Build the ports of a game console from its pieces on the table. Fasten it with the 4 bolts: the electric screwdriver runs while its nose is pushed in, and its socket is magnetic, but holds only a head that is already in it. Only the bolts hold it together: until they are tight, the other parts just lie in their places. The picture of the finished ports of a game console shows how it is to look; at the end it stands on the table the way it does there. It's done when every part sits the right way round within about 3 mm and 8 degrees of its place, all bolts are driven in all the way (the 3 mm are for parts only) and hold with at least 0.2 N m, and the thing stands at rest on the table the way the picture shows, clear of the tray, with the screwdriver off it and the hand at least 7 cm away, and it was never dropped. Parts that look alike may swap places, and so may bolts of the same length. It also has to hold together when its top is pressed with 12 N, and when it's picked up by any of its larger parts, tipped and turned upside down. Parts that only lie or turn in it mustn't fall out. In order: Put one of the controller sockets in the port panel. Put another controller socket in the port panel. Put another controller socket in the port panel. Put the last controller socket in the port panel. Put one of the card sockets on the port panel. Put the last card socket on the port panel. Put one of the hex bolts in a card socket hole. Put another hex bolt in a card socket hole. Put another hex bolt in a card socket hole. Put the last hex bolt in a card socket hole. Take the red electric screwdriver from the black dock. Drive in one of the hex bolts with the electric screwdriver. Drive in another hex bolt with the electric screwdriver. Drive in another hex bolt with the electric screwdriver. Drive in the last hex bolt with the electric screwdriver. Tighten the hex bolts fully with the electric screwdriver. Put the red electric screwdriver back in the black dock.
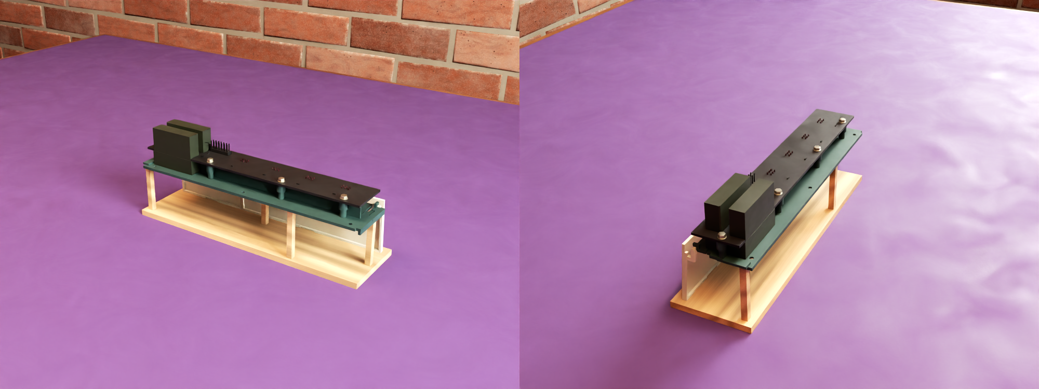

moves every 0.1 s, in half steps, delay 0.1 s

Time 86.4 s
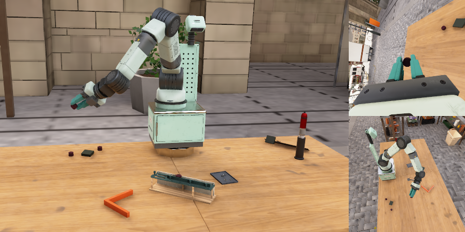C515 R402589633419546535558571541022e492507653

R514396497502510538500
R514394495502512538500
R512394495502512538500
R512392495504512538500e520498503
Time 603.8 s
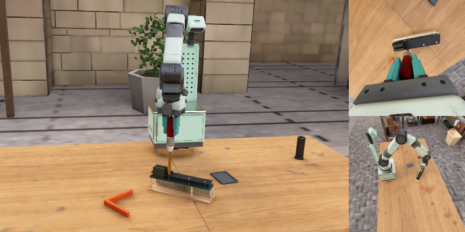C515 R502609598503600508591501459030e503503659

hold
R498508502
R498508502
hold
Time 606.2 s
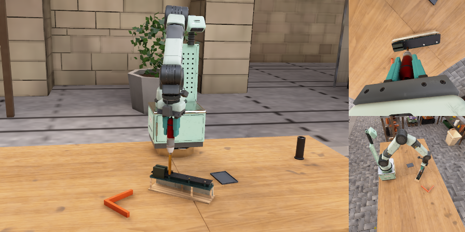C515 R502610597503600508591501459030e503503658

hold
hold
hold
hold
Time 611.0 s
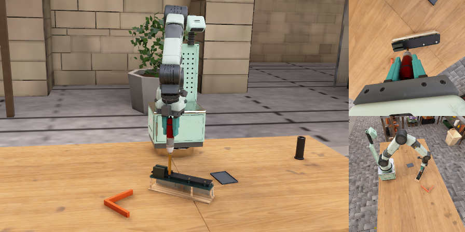C515 R501610598504600508591500459030e503503658

R500508504
R500508506
hold
R498508504
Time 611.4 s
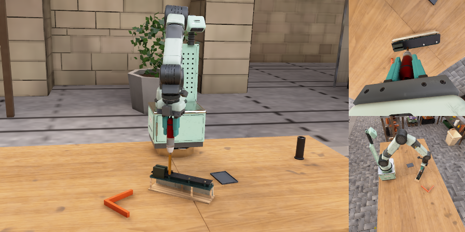C515 R502610598503600507591500459030e503503659

hold
hold
hold
hold
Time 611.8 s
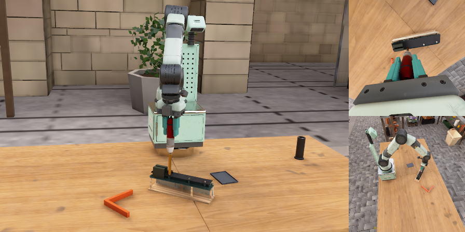C515 R502610598503600507591500459030e503503659

hold
R498514504
R498516504
R498518504
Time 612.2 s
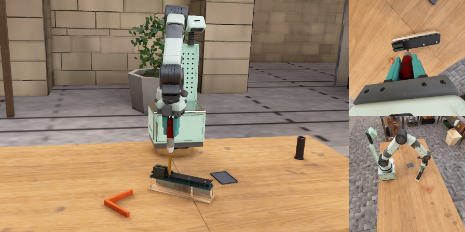C515 R502610598503600507591500459030e503503659

hold
R498520504
hold
hold
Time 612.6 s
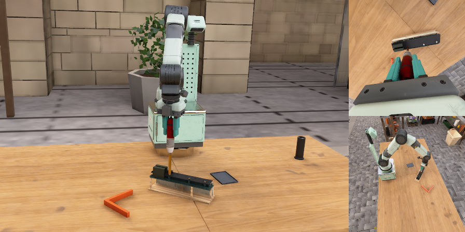C515 R502610598503600507591500459030e503503658

hold
hold
hold
hold
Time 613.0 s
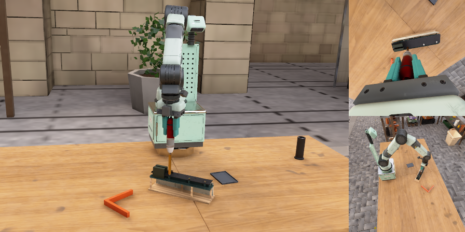C515 R502610598503600507591500459030e503503658

hold
hold
hold
hold
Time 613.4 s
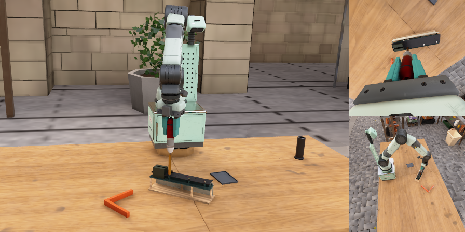C515 R502610598503600507591500459030e503503658

hold
hold
hold
hold
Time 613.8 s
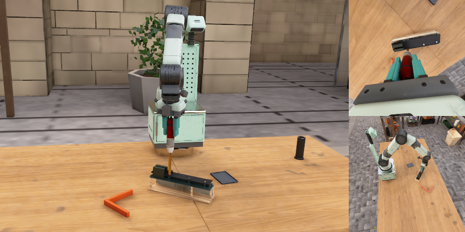C515 R502610598503600507591500459030e503503658

hold
hold
hold
hold
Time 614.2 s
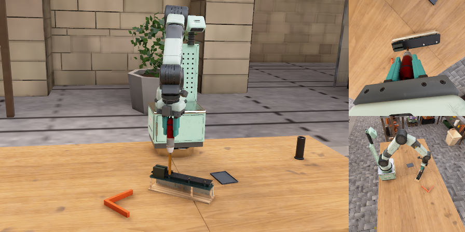C515 R502610598503600507591500459030e503503658

hold
hold
hold
hold
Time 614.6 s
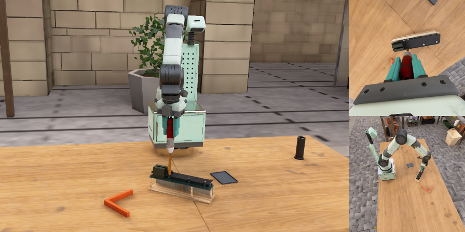C515 R502610598503600507591500459030e503503658

hold
hold
hold
hold
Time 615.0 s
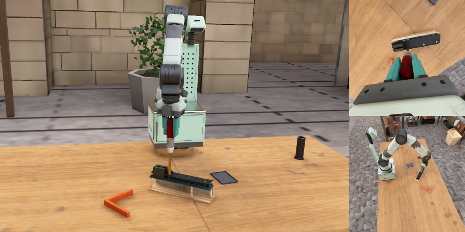C515 R502610598503600507591500459030e503503658

hold
hold
R498518504
R498514506
